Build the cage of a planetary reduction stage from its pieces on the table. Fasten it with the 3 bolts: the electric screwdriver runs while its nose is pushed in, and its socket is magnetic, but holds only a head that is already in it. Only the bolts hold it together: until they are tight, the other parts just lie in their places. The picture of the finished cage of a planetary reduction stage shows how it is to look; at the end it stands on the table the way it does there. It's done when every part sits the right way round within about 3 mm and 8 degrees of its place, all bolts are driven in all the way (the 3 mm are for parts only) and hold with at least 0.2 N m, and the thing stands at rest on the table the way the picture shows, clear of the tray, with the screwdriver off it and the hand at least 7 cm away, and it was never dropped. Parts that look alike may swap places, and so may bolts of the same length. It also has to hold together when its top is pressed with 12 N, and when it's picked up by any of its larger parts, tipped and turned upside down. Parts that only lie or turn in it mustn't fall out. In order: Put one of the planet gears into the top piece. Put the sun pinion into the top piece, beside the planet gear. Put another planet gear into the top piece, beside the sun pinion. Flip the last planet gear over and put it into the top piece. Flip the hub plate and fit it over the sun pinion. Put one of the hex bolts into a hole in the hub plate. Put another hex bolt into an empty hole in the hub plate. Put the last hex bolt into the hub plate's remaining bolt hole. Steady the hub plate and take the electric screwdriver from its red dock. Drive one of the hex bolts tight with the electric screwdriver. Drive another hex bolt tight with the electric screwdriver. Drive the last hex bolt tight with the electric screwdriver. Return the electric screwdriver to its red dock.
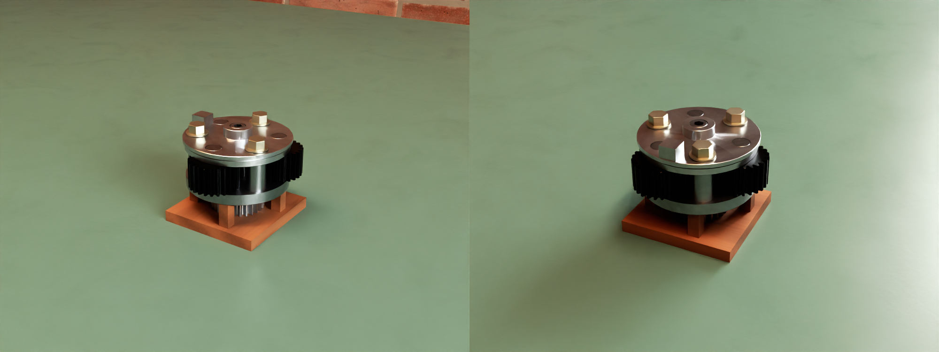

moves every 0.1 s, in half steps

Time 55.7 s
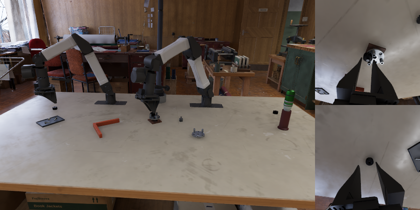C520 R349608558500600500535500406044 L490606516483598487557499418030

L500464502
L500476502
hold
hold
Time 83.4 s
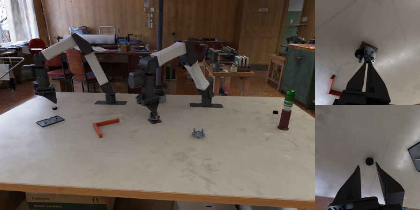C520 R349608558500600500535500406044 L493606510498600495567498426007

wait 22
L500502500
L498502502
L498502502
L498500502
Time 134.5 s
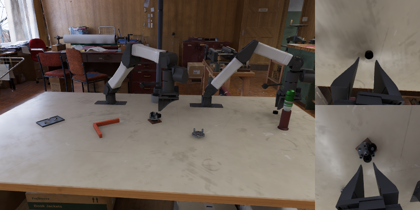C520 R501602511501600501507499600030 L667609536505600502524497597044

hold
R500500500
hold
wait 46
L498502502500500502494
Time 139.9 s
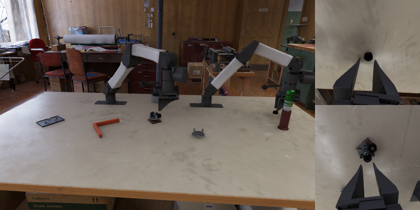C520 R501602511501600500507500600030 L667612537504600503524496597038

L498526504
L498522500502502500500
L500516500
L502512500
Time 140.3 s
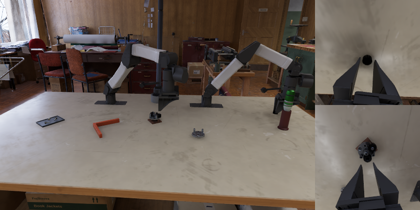C520 R501602511501600500507500600030 L666616537504600504525495597038

hold
hold
hold
L500504502502500500495
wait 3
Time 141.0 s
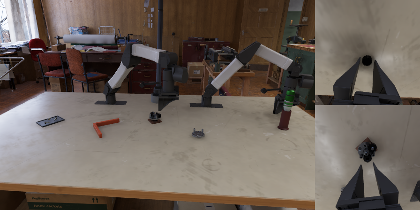C520 R501602511501600500507500600030 L667616537504600504525495597038

hold
L500502500500500500495
L500502500500500500495
L500502500500500500495
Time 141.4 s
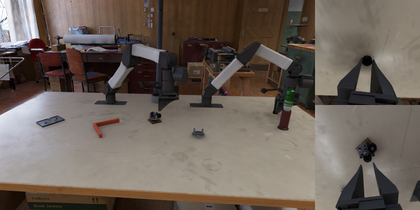C520 R501602511501600500507500600030 L666616537504600504525495597028

L500502500500500500495
L500502500500500500495
hold
L500502500502500500495
hold
L502502500500500500504
L502498500
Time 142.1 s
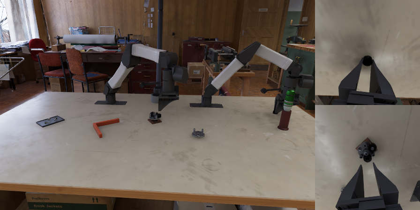C520 R501602511501600500507500600030 L666616537504600504525495597024

L500492500
L498480500
L498464500
L498454500
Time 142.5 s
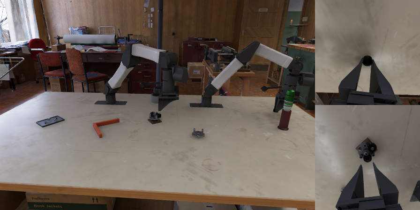C520 R501602511501600500507500600030 L666612537504600504524495597024

L498460498
L498474500
L498486500
hold
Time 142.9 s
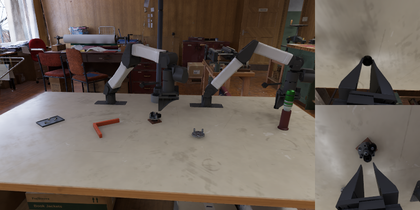C520 R501602511501600500507500600030 L666608537503600504525495597024

hold
hold
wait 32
R498500500500502498512 L496492496500502498500
R498498500502506496500 L487486491496506496500
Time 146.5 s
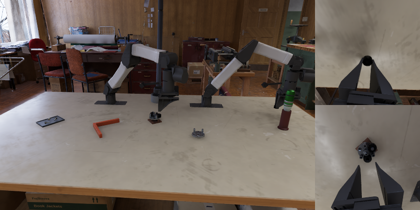C520 R501602511501600500507499600042 L666607536504600504525495597024

R498492502501512488500 L466478480489512493500
R498484500500520478500 L443470468483522487500
R498478498500526472500 L429464461477528484500
R498478498502530470500 L423464460475532484500
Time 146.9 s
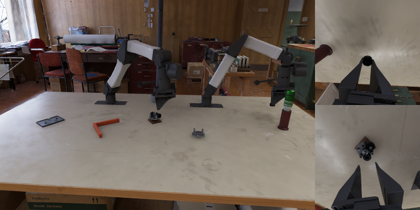C520 R500599510515599500520497598042 L655602531512599491538504592024

R496480498502530468500 L419468462477532484500
R494480498502530468500 L417470464477534484500
R494478498502528468500 L417474468477534484500
R494478498503528466500 L417474468477534484500
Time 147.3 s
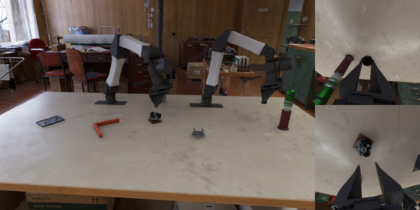C520 R499596510534594497537490593042 L640597524518595473558512581024

R492478501503526466500 L418476470477534484500
R492478501503526466500 L420478472477536484500
R490478499503526466500 L422480474477536486500
R490478499503526464500 L424478474477536486500
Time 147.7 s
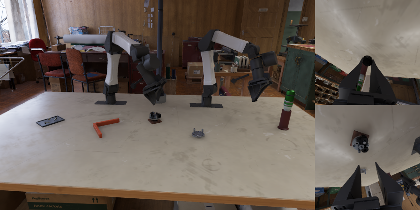C520 R497592510553584491548479585042 L625592519519588456575516564024

R490476499503524464500 L426480475479536486500
R488476499503522464500 L426480475479538486500
R488476499503522462500 L426482475479538488500
R486474501503520462500 L428482477479538488500
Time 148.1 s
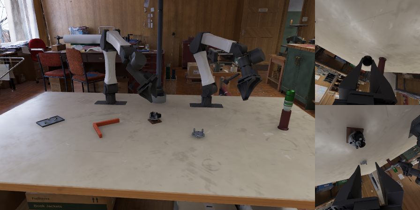C520 R494588510570570484553465577042 L610589515513580441589516542024

R484472499501518460500 L430482479479538488500
R484472497501516460500 L432482479479538488500
R484472499501514460500 L432482479479540490500
R482472499501512460500 L434482481479540490500
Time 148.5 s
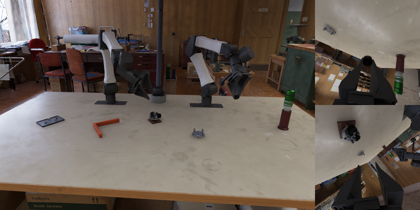C520 R491583509583551476550451571042 L597586512503571430598514517024

R480470500501510458500 L435484483479540490500
R478466498501506456500 L435484483477538490500
R474464498499500456500 L435486485477538492500
R472460500497494458500 L437486485479540492500
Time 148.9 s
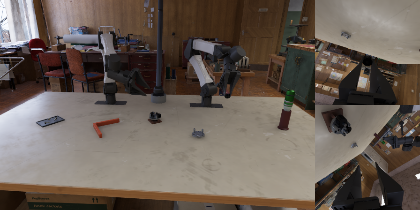C520 R487577508593526473537439570042 L585584510488562422599509492024

R472458502495490462500 L437484485479540492500
R474458502493484466500 L435484485477540492500
R480462502494480472500 L435484487477540494500
R490470503497480482500 L435484489477540494500
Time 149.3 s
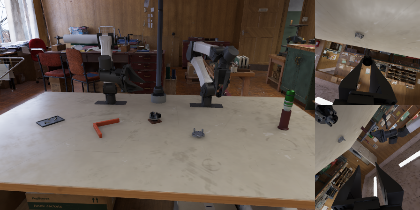C520 R483569508598505482517436575042 L573581508471553420594502467024

R496478502499482490500 L435484489477540494500
R500486502500486494500 L433484489478540496500
R502492502 L435484489478540496500
L433484491476540496500
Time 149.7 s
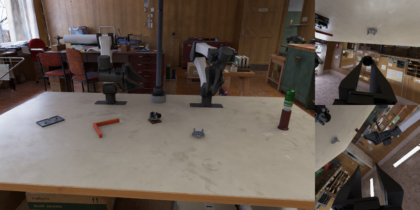C520 R483567509599502489509436576042 L561579506453544424583493445024

L435484491476540496500
L433484493476538498500
L433484493476538498500
L431484495476538500500
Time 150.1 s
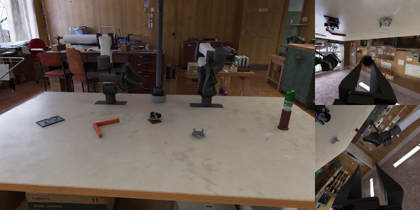C520 R483567509599502489509436576042 L549577505436534432567483428024

L431484495476540500500
L431484495474540500500
L431484495474538500500
L430484497474538502500
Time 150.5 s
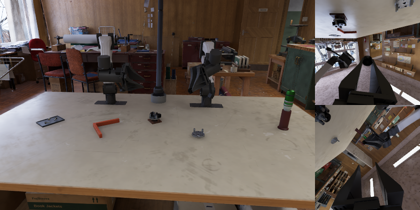C520 R483567509599502489509436576042 L536574504420525445549472417024

L430484499472538502500
L428484499472536502500
L426484500472536504500
L426484502472536504500
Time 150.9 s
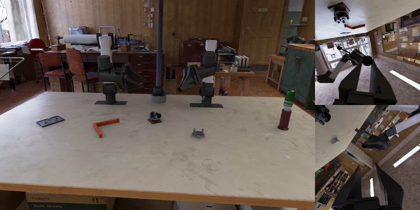C520 R483567509599502489509436576042 L523572504409515461530459414024

L426484504472536506500
L426484506472536506500
L426484508470536506500
L426484508469534508500
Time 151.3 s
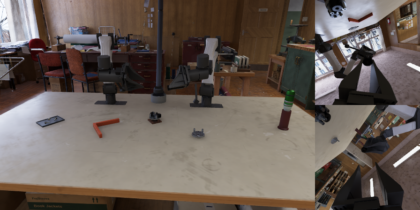C520 R483567509599502489509436576042 L509570505402507481512445417024

L427484510471532508500
L431484511473532508500
L439484511475528508500
L449488510479524508500
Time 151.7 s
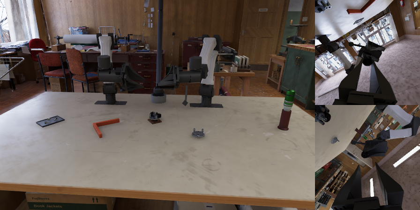C520 R483567509599502489509436576042 L497568507400501499500433425024

L463490509484516507500
L477492508488512505500
L486492505
L492494501
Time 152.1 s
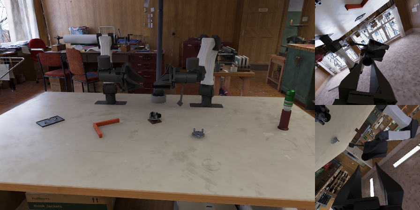C520 R483567509599502489509436576042 L493567508400499505497430429024

L496494500
hold
hold
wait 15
R500500500500498500496
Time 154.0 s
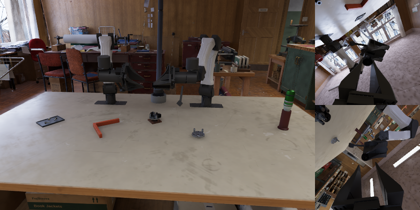C520 R483567509599502489509436576040 L492567508400499505497430429024

R504500500
R510500497
R520502495502500498500
R529504492506500498500
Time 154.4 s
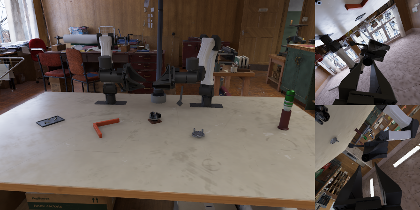C520 R485567508600501490508435576038 L492567508400499505497430429024

R535504489506500498500
R535504489506500498500
R531502492504500498500
R522502494504500498500
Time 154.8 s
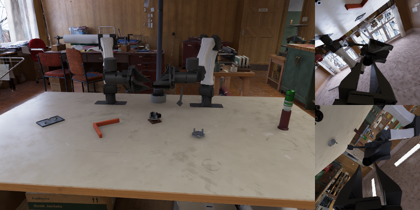C520 R491568507600500490507432573038 L492567508400499505497430429024

R514500495
hold
hold
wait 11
R504500498
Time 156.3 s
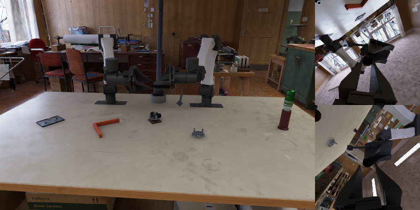C520 R492568506600500491507432573038 L492567508400499505497430429024

R508500497
R510498497
R512498497
R512498497
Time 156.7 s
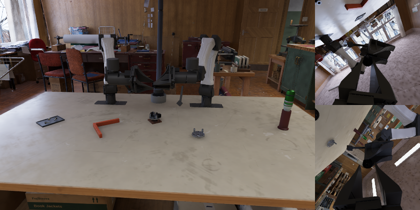C520 R494568506600500490507432573038 L492567508400499505497430429024

hold
R506498500
hold
R502500498500502500495
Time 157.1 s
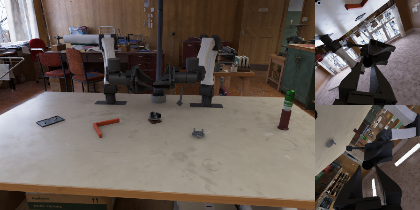C520 R495568506600500491507432573038 L492567508400499505497430429024

hold
R500500498500500500495
hold
R500500500500500500495
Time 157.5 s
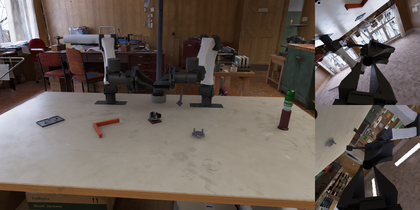C520 R495568506600500490507432573025 L492567508400499505497430429024

hold
R500500500500500500495
hold
R500500498500502500495
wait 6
L500494500494502502515
L500494500494502502513
hold
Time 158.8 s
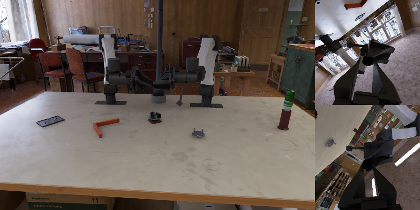C520 R495568506600500490507432573025 L493567508400498506497429429037

hold
L498498502498500500500
L504498502
L514498499
L530500500
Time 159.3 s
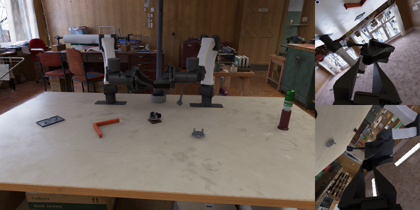C520 R495568506600500490507432573025 L493567508400498505497429430037

L550502498
L552502500
L542500501
L526500500
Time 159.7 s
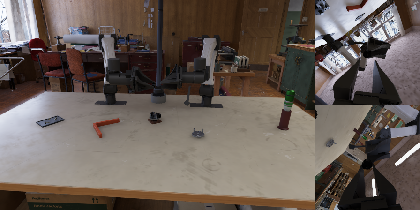C520 R495568506600500490507432573025 L502567507400498505497428430037

hold
hold
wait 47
R500500500500500500500
L500498502500502500535
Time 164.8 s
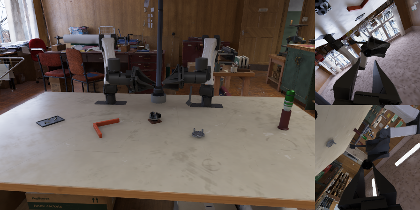C520 R495568506600500490507432573025 L503567507400498505497428430037

R500500498504502500500 L504500500504500500500
R498502498508506501500 L506500500508496497500
R494508498516512503500 L514504495516490495500
R488512499527518506500 L521510488526482494500
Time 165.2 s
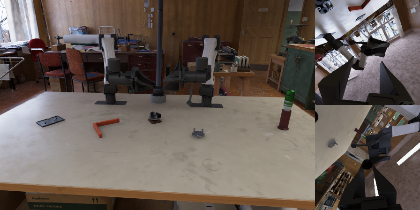C520 R494569506599501487510429569025 L505567507400500503498431427072

R486516499533522508500 L527512482531476492500
R488518497535524509500 L529514480535474491500
R490522497535524509500 L529516480535474489500
R492524497537522511500 L526516478535474491500
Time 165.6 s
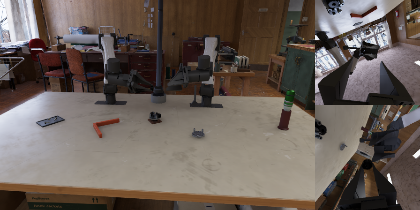C520 R492573505596511474523417550025 L510570503401506488507448415072

R492524497537522511500 L526516478535474489500
R494524496537522513500 L526516476535474489500
R496524496535522513500 L526516476535474489500
R498524498535520515500 L526516476535474489500
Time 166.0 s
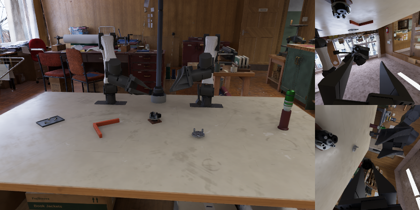C520 R491578505590526466536410526025 L514573499405517475519467407072

R500524498535518515500 L524518478533474489500
R500524498533518518500 L524520476533474489500
R500524496534518520500 L524520476535474489500
R500526498534518522500 L524520476535474487500
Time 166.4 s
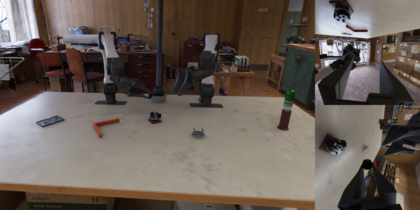C520 R491583505582544463548412501025 L519576495411530465532485407072

R500526498532518522500 L524522476535474487500
R500528500532518524500 L526522476533474487500
R502528498532516524500 L526524476533474485500
R502528500530514526500 L524524476533474485500
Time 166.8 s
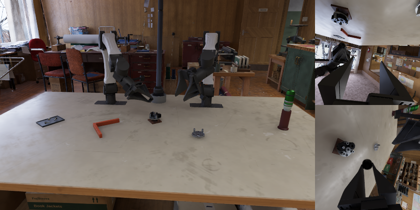C520 R491588504569564466560423478025 L523580490421545459546501411072

R500526500528514528500 L524526476535474485500
R500526500528514530500 L524526474533472483500
R500528500528512532500 L524526474533474483500
R500528502526512532500 L524526476533474481500
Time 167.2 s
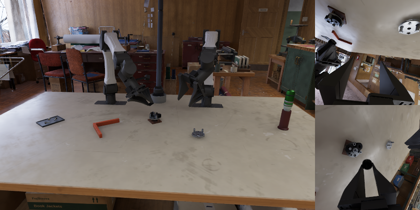C520 R491593504553581474571441460025 L527585485433561458561513422072

R500528502525510534500 L522526478533474481500
R500528500523510534500 L524528476531474480500
R498528500523508536500 L524528476531474480500
R498528502521508537500 L524528478531476480500
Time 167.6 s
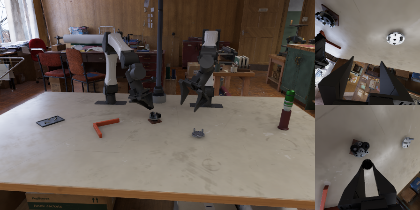C520 R491598505532594485579465449025 L532589481448577462575519436072

R498526502519506537500 L524530478530476478500
R496524502517504535500 L523530480530476476500
R496522502512502531500 L523532480528476474500
R496518502510502525500 L523532480528476474500
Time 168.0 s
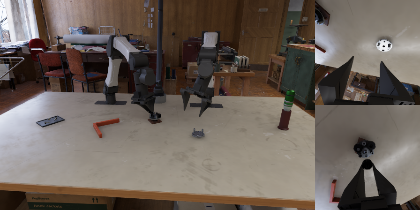C520 R490603505510599495582489444025 L536595477465589471586518452072

R498512502507502517500 L523534480528478472500
R500508502505502512500 L523536482528478472500
L523536484526480472500
R500502500 L521534486522482472500
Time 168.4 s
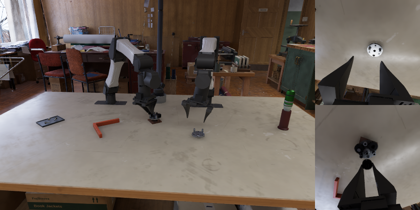C520 R490605505501600498583498444025 L540601473485598484594509466072

L517530489518486475500
L513524491516490479500
L510518495513492485500
L506512498507494489500
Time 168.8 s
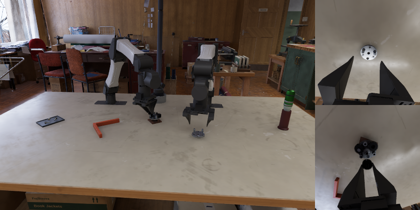C520 R490605505501600498583498444025 L542606471499600494596499473072

L504508500504496494500
hold
L500502500
hold
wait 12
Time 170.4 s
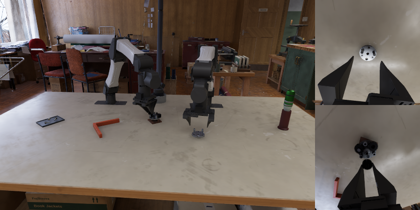C520 R490605505501600498583498444025 L543607471502600495597497475072

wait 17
R500502500502500502500
R500506500
R502510498502500504500
R504516498502500504500
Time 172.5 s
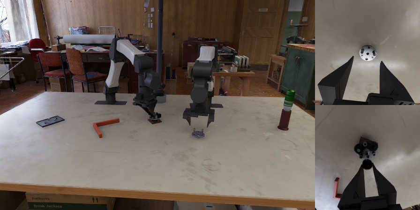C520 R490605505500600499583499444025 L543607471502600495597497475072

R504522498504502504500
R504522500
R504520500
R504516500
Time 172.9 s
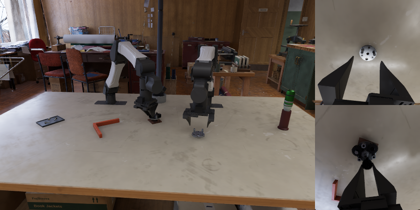C520 R491609505499600501582502443025 L543607471502600495597497475072

R502512500500500500500
hold
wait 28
R502502500
hold
